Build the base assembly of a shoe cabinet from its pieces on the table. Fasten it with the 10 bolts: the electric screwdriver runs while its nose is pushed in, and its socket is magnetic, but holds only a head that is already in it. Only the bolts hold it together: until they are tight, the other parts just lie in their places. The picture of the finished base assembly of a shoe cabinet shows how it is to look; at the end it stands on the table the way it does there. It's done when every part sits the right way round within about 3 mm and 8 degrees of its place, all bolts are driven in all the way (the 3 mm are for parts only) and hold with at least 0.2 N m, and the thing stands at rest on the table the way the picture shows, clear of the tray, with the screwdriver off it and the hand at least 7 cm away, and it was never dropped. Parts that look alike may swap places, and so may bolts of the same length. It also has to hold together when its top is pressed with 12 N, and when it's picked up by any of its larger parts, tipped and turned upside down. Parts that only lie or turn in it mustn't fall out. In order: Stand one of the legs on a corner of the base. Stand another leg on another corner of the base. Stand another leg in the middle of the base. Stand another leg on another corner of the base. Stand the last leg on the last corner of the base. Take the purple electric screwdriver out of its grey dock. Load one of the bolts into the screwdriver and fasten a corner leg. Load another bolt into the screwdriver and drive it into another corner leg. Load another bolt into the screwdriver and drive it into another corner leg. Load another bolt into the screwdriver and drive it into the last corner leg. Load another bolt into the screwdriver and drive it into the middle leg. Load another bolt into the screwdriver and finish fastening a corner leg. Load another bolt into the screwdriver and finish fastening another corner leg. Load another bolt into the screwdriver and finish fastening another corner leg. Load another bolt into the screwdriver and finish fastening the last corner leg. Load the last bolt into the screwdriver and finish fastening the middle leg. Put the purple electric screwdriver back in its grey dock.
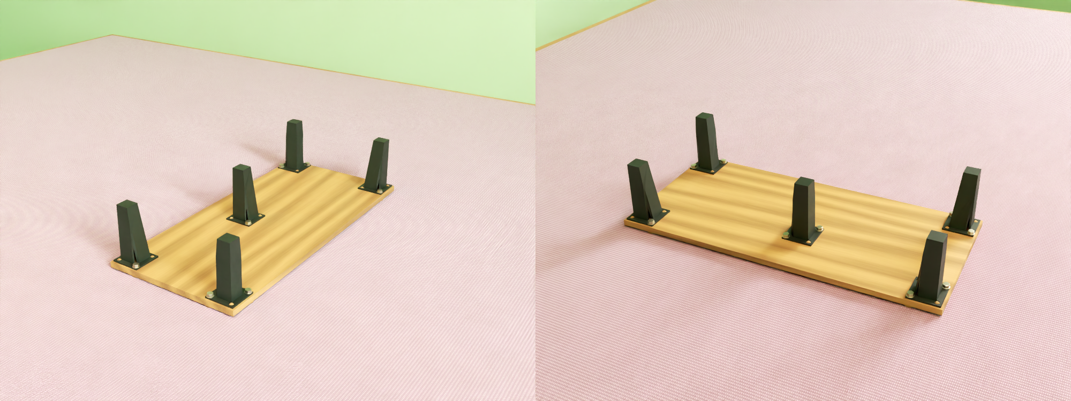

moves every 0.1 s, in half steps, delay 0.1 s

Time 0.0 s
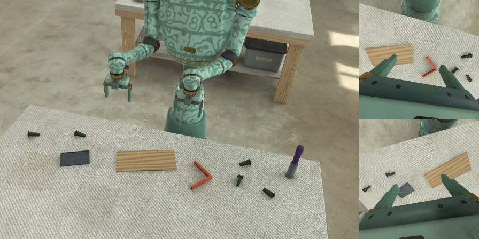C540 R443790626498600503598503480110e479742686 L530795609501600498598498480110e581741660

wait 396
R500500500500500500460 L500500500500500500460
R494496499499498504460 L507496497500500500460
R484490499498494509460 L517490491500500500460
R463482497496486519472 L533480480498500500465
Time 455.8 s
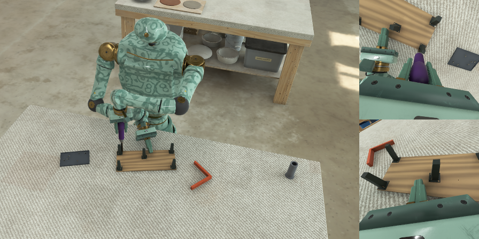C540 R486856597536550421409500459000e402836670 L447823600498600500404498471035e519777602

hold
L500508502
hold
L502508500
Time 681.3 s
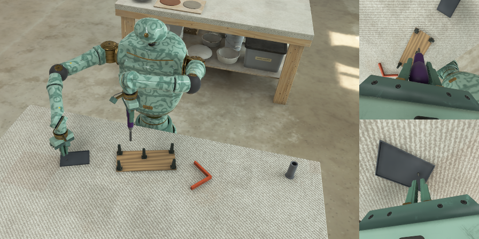C540 R376855582504600501433503425008e364773649 L461786584500600502460498592035e530744603

R500530502500502500500
R502522502
R500512500
R500504500
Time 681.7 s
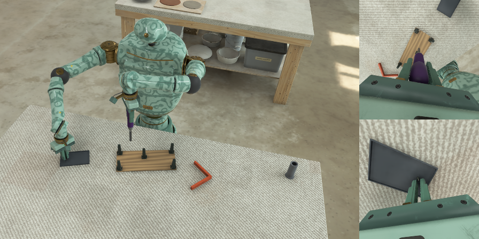C540 R376861582504600501433503426008e365776649 L461786584500600502460498592035e530744603

hold
hold
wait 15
R500500502500500500492
hold
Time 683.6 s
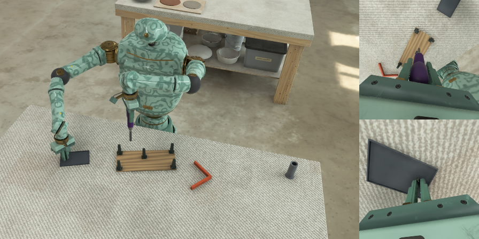C540 R376861582504600501433503426001e365776649 L461786584500600502460498592035e530744603

hold
hold
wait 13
R500496500
R500488500
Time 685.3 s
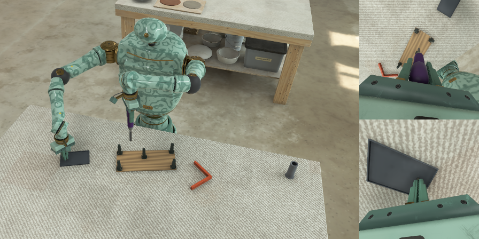C540 R376861582504600501433503426002e365776649 L461786584500600502460498592035e530744603

R506474501500498498500
R511462506497494494500
R526460507491486485500
R542464508487476474500
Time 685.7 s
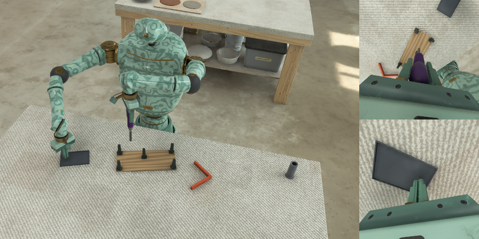C540 R378855582507600499435504424002e362773652 L461786584500600502460498592035e530744603

R561472511481468463500
R576478512475466454500
R584480513470468447500
R586478514467472445500
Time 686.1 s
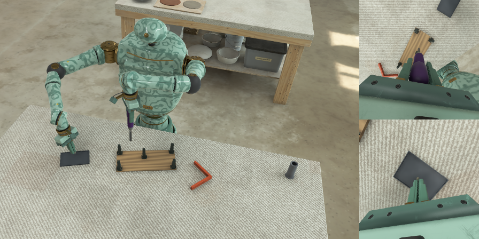C540 R390850584531595490453506412002e357775658 L461786584500600502460498592035e530744603

R586476514465478443500
R586474514465488443500
R588472516463498444500
R591470518463506446500
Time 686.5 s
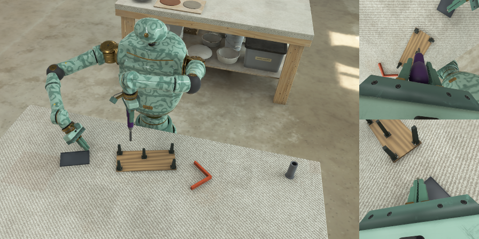C540 R411844587571566475470497405002e352788671 L461786584500600502460498592035e530744603

R588470516466514447500e501562551
R586470514468522449500
R582470515471532453500
R580472516476540458500
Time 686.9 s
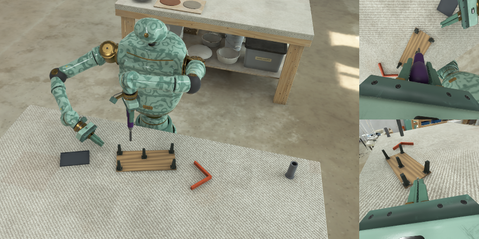C540 R427838590584534457459488410002e353798679 L461786584500600502460498592035e530744603

R580474516481548465500
R578476516489554472500
R574478515494556479500
R569480509499552484500
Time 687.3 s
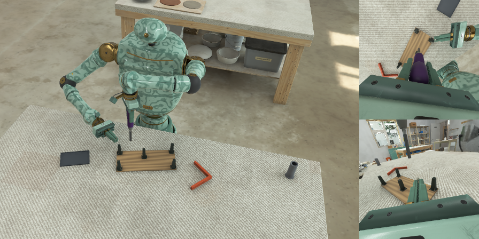C540 R445831593566504425426492434002e366822692 L461786584500600502460498592035e530744603

R561484499504544489500
R550486485505532493500e580556483
R538490473504518497500
R524492465
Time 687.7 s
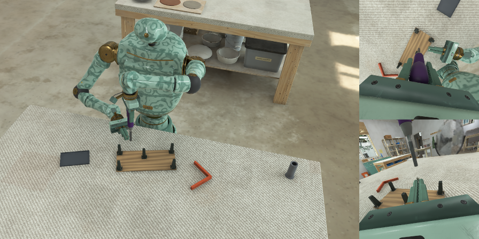C540 R457828592543501410410498457002e382834689 L461786584500600502460498592035e530744603

R515494469
R508496480
R504500491
hold
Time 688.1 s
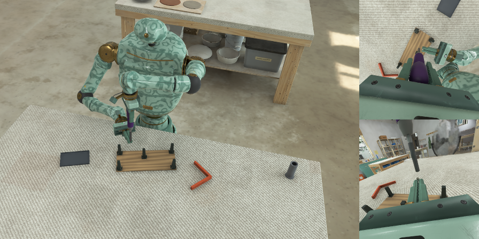C540 R459827586541502409409498458002e384834684 L461786584500600502460498592035e530744603

hold
R500498502
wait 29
L499500506
L498502513
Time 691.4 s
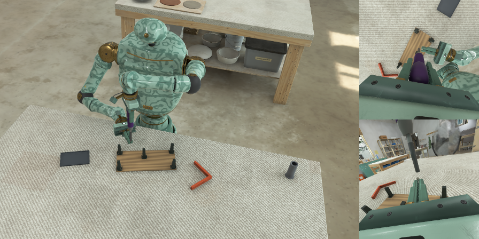C540 R460827585542502409409499458002e384834684 L461786584500600502460498592035e530744603

L497502515
L499502514
L500504510
L499504506
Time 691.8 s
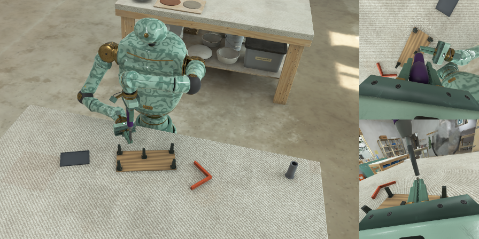C540 R460827586542502409409499458002e384834684 L460787586500600502460498592035e530745602

L499504504
L498504502
L498502502
L499500504
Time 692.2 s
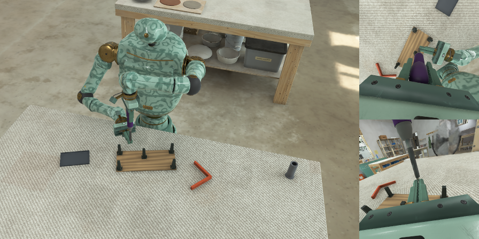C540 R460827585542502409409499458002e384834684 L460788587500600502460498592035e530746602

L499500506
L499500506
L501500504
L501500504
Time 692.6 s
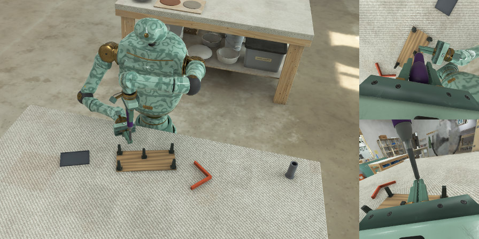C540 R460827586542502409409499458002e384834684 L460788588500600502460498592035e530746602

L498500502
L496500501
R500496500504500501500
R500496502509500502500 L500500500500496502500
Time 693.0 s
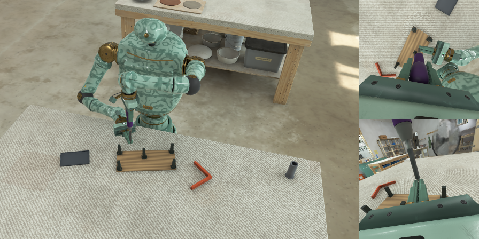C540 R459827586542504409409499458002e384834684 L459789588501600502460498592035e529745602

R500496502513500506500 L502500500500466502500
R501498504516500507500 L502500500500428502500
R499498504516500507500 L500498500500406502500e499522494
R498498502513500506500 L500498500500400502500
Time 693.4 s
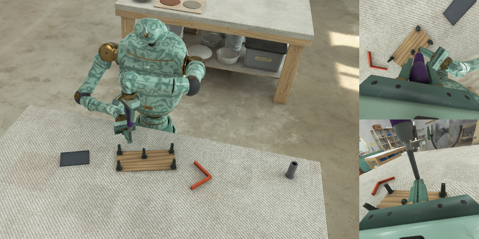C540 R459827586541515410409499458001e381831680 L459789587500600502431498572035e530746602

R500498502509500504500 L500500500500398500500
L500498502500398500500
L500498502500398500500
R500498502 L500498502498400500500
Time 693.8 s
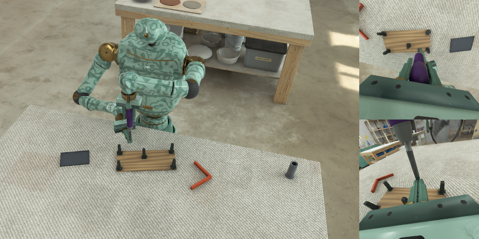C540 R459827586540521411409499459001e380829676 L459789587498600501400499495035e529751601

L500500502500434500500
hold
hold
hold
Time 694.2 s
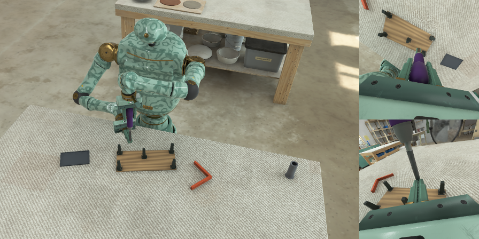C540 R459828586540521411409499459001e380829677 L459789587498600501406499467035e528752601

hold
hold
hold
hold
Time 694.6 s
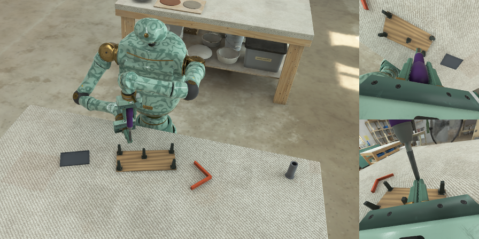C540 R459828586540521411409499459002e380829677 L459789587498600501406499467035e528752601

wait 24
R500498500500500500515
R500498500500500500507
hold
L500496500
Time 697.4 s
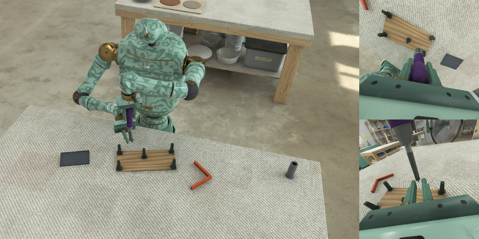C540 R459827586540521411409499459007e380829676 L459789587498600501406499467035e528753601

hold
hold
R500500502
R499500506
R498500511 L500496502
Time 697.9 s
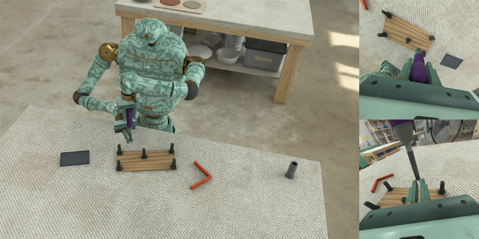C540 R459828586540521411409499459007e380829677 L459789587498600501406499467035e528752601

R497502519502500500500 L500492502
R503506526504500501500 L502490502
R522516529511498504500 L506492501
R544526528515498505493 L513498502498502500500
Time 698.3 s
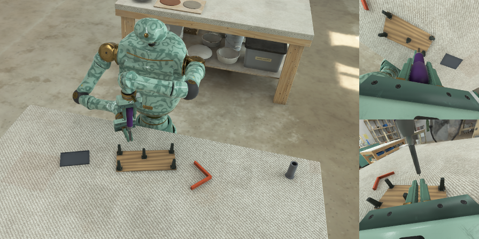C540 R461829591541525412409500458007e380830678 L460788587498600501406499467035e529752601

R570538524520498507500 L522514500500506502500
R589546520524498508500 L534532496500510502500
R595548517524498510500 L544552494500514500500
R593550517520500510500 L548564495500514498500e550550493
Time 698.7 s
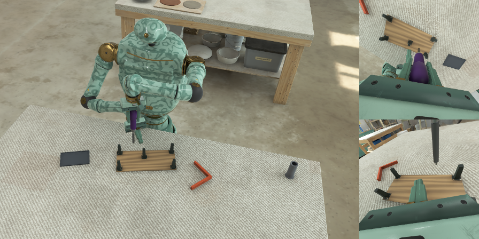C540 R478839595540541418410502457000e396836673 L466795586497600501403498474035e536757599

R589550518514502508500 L540564499500510500500
R583550517511502506500 L529560503502508500500
R563548513507502505500 L517558505
R542542506505500503500 L507556507
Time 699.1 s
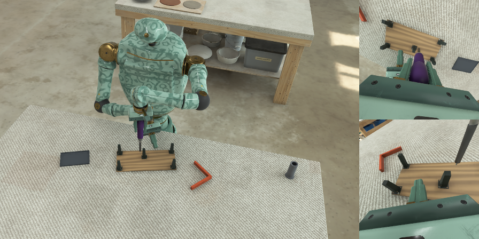C540 R495850598536550421409501459000e413839673 L473809586498600501402498480035e543767599

R523536502502500502500 L501548506
R510528500 L501536506
R502520500 L501522506
R498512500 L503512504
